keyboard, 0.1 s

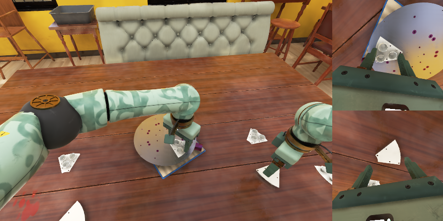R 347 485 238, 0 100 0, -79 0 -62, 84. L 46 492 318, 0 100 -1, -76 0 64, 55. Base. Head -8 46. Camera 1303, 0 72 70, 100 0 0

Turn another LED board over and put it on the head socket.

L> a5 r8 s3 e2
